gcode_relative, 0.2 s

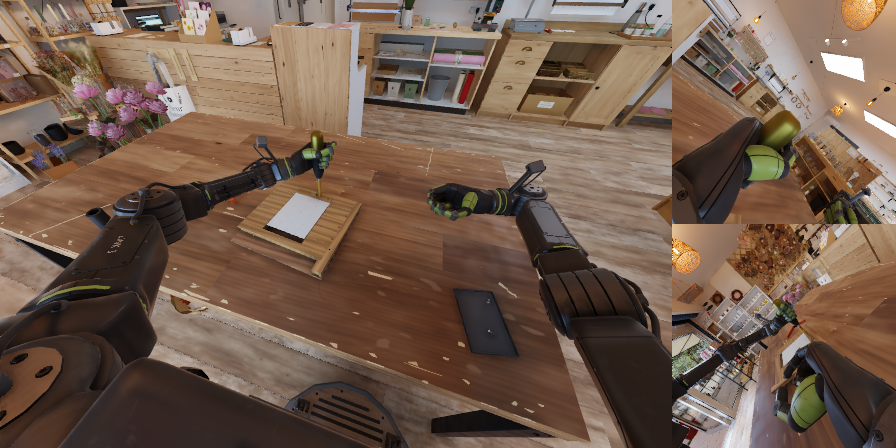R 539 -89 175, -78 62 -13, 62 78 0, 6, tips 17 32 106, 18 62 108, 6 44 74, -10 40 66, -21 39 59. L 661 186 209, 2 -100 6, -99 -3 -15, 0, tips 36 -63 102, 20 -35 72, 6 -34 72, -9 -29 67, -21 -28 67. Base. Head 17 47. Camera 100 24 544, 65 20 -73, 29 -96 0

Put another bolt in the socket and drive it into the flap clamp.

T1 G91 G1 X0.0 Y0.0 Z0.0 A0.0 B0.0 C0.0 S6.2
T2 G91 G1 X0.1 Y0.0 Z-0.3 A0.0 B0.0 C0.0 S0.5
